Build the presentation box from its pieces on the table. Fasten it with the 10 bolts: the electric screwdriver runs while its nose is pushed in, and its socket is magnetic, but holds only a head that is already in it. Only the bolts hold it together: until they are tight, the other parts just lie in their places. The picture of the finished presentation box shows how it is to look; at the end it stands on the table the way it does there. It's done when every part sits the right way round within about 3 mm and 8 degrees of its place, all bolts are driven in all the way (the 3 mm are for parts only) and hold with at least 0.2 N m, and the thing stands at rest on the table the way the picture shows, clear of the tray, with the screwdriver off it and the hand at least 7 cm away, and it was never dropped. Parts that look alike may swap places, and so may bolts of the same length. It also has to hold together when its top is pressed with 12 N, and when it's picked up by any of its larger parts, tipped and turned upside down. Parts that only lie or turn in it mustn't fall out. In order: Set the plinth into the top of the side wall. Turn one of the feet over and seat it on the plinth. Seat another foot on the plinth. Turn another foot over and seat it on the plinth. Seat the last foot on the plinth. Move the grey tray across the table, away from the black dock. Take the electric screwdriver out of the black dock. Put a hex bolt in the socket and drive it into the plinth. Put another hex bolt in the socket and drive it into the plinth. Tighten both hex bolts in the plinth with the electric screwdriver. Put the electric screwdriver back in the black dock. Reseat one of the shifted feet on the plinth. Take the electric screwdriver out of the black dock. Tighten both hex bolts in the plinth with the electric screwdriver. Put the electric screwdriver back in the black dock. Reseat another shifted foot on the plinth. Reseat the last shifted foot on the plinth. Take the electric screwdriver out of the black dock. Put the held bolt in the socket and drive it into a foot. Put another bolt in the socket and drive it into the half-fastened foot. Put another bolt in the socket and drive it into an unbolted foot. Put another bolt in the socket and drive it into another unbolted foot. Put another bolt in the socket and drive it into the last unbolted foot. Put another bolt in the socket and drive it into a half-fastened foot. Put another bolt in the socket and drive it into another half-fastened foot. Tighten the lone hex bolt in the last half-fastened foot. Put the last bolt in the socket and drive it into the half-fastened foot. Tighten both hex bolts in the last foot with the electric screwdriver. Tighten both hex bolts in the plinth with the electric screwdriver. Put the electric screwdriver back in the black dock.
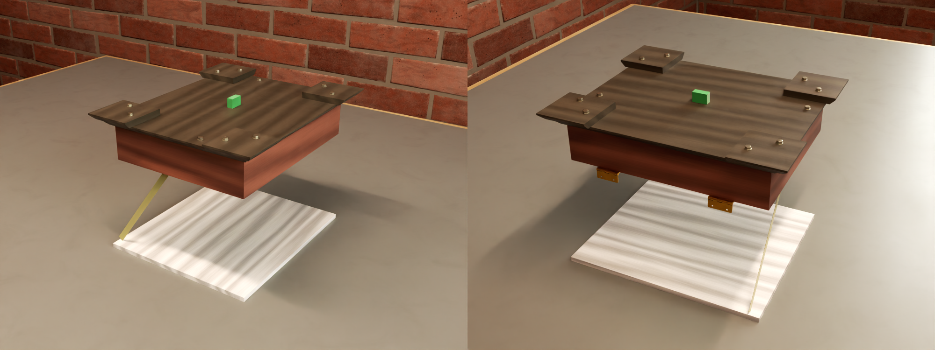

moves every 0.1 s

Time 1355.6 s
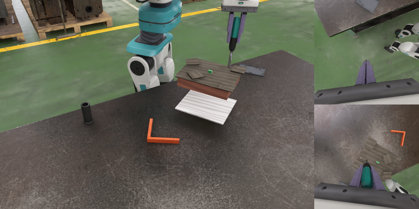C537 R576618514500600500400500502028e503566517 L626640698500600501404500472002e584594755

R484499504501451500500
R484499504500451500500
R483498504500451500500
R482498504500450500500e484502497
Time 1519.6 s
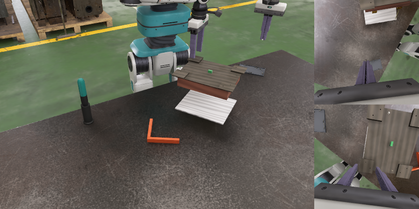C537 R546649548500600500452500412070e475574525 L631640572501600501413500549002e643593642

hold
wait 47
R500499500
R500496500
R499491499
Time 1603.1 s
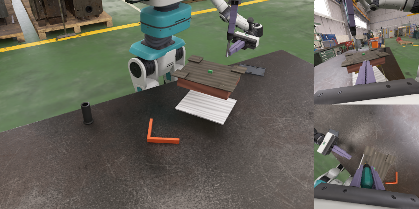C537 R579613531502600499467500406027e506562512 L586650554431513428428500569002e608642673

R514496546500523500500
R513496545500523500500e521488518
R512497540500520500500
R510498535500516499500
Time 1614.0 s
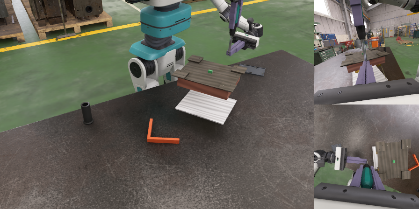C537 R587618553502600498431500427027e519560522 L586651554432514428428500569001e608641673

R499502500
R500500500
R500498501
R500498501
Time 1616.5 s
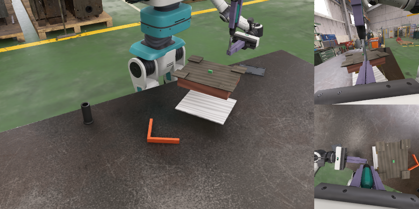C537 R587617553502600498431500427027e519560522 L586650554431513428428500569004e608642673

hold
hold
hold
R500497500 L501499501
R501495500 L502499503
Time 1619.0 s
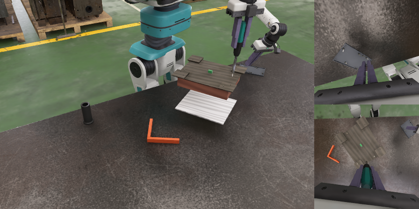C537 R579617497498600502591501541027e509569512 L629690599469589534412488453007e624613644

R496502474500461499500 L510511510511496493500
R495504481500470500500 L506507504505498496500
R497505489500481500500 L502504501
R498504495500490500500
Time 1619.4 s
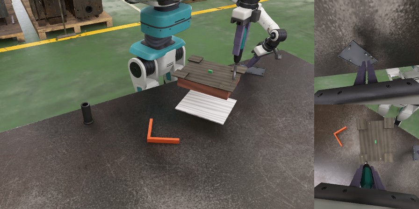C537 R577619489498600502563500577027e510570513 L632694601474586543414499449007e622614639

R499502498
L500500500500500500500
hold
hold
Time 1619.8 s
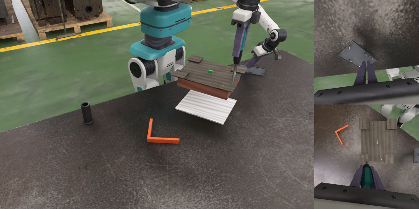C537 R577620488498600502561500579027e510570512 L632694601474586543414500449007e622614639

hold
hold
R500500500
R500501500
R500502500
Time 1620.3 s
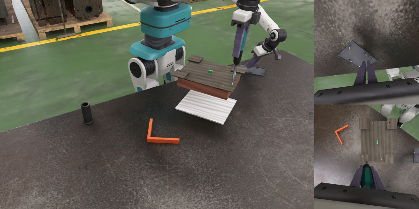C537 R577620488498600502561500579027e510571512 L632694601474587543414499449007e622614639

R500502500
R499501500
R499501500
hold
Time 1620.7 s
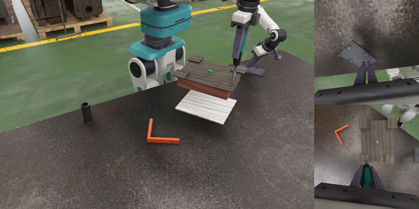C537 R577621488498600502561500579027e510571512 L632694601474587543414499449007e622614639

R500500501
hold
R500500500500499500500
hold
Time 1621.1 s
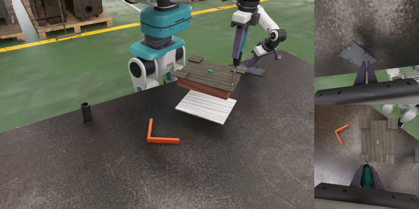C537 R577621488498600502560500580027e509571512 L632694601474587543414499449007e622614639

R500500500500500500500
hold
hold
hold
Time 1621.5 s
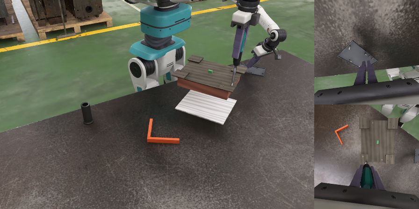C537 R577622488498600502560500580027e509571512 L632694601474587543414499449007e622614639

hold
hold
hold
hold
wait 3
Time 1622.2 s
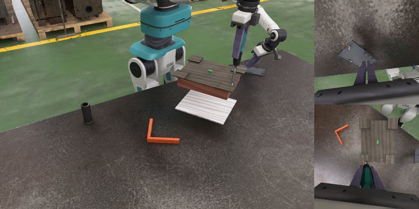C537 R577622488498600502560500580027e509571512 L632694601474587543414499449007e622614639

hold
hold
hold
hold
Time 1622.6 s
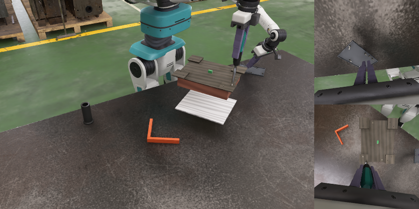C537 R577622488498600502560500580027e509571512 L632694601474587543414499449007e622614639

hold
hold
hold
hold
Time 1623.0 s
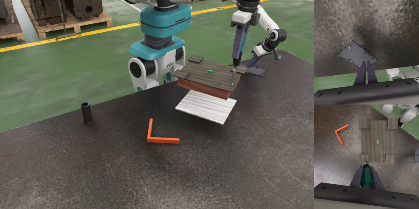C537 R577622488498600502560500580027e509571512 L632694601474587543414499449007e622614639

hold
hold
hold
hold
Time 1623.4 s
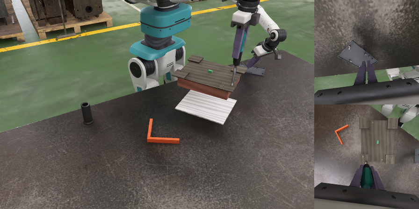C537 R577622488498600502560500580027e509571512 L632694601474587543414499449007e622614639

hold
hold
hold
hold
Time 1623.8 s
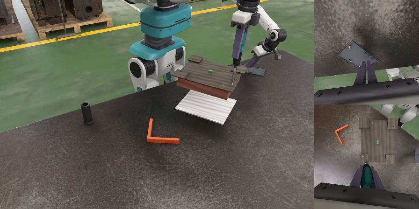C537 R577622488498600502560500580027e509571512 L632694601474587543414499449007e622614639

hold
hold
hold
hold
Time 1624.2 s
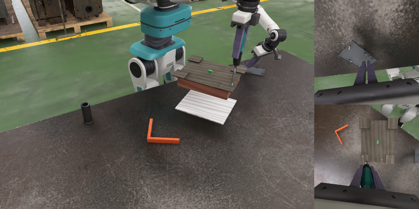C537 R577622488498600502560500580027e509571512 L632694601474587543414499449007e622614639

hold
hold
hold
hold
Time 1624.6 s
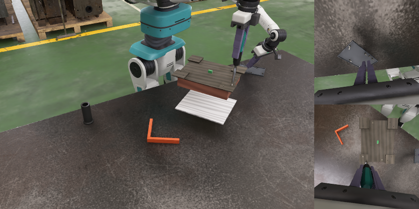C537 R577622488498600502560500580027e509571512 L632694601474587543414499449007e622614639

hold
hold
hold
hold
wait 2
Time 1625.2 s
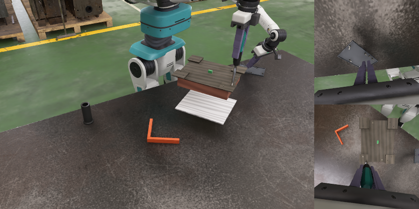C537 R577622488498600502560500580027e509571512 L632694601474587543414499449007e622614639

hold
hold
hold
hold
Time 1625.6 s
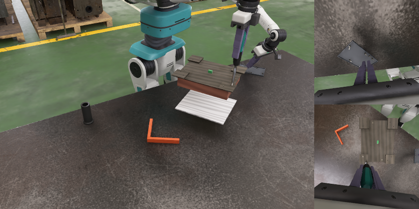C537 R577622488498600502560500580027e509571512 L632694601474587543414499449007e622614639

R500499500
R501498500
R500497501
R498496502
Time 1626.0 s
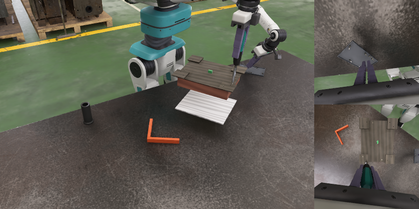C537 R577621488498600502560500580027e510571512 L632694601474587543414499449007e622614639

R496496502
R496497502
hold
hold
R499500500
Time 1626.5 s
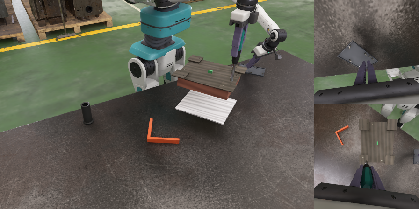C537 R576620489498600502560500580027e508571511 L632694601474587543414499449007e622614639

R499501501
R499502500
R500502500
R500502500
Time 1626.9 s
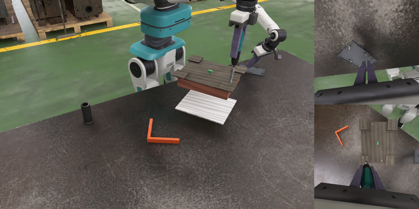C537 R575621489498600502560500580027e507571511 L632694601474587543414499449007e622614639

R500501500
R500500500
hold
hold
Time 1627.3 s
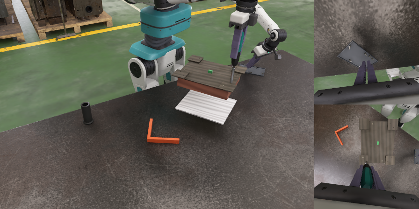C537 R576622489498600502560500580027e507572511 L632694601474587543414499449007e622614639

hold
R500499500
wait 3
R500501500 L500500499499498498500
R500502500 L501501498497496496493
R500504500 L501503495495492492500
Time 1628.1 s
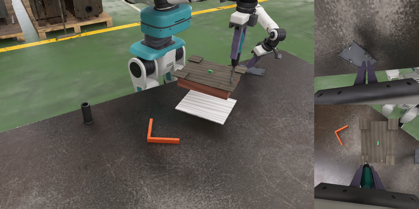C537 R576623489498600502560500580027e507572511 L632694601475588540416501446007e623614641

R499506500 L501504492493488489500
R499506500 L501504491491486488500
R500506500500499500500 L501504491489485488500
L501504490489484489500e503506528
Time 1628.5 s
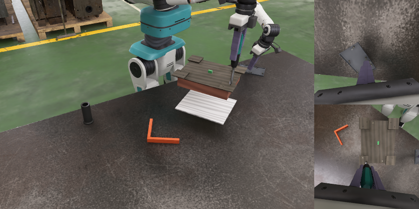C537 R575624489498600502560500580027e507573510 L632696597486596524429507430000e626614652

R500505500500498500500 L502504489489484490500
R500505500500497500500 L503503489489484491500
L502503491489485492500
R500505499500498500500 L501505493491489494500
